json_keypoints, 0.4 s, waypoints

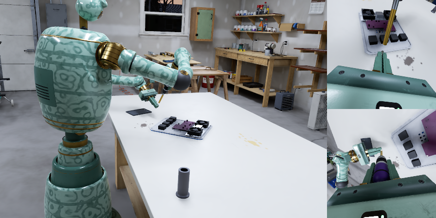R 505 -191 229, 4 50 -87, -6 -87 -50, 32. L 512 -98 86, -6 -82 -56, -100 8 -1, 2. Base. Camera -716 -1222 557, 73 63 -28, 66 -75 4
{"right": {"points": [500.3, -250.5, 333.1, 506.2, -168.7, 241.8, 503.0, -213.3, 216.1]}, "left": {"points": [519.5, 0.8, 153.7, 501.1, -97.1, 85.9, 522.8, -98.9, 86.1]}, "base": [0.0, 0.0, 0.000]}

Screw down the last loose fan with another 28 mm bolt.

{"right": {"points": [499.9, -245.4, 327.1, 505.1, -177.1, 228.1, 503.9, -194.4, 218.1]}, "left": {"points": [520.0, 1.4, 153.3, 502.4, -97.0, 86.3, 522.3, -98.5, 86.2]}, "base": [0.1, 0.2, 0.000]}
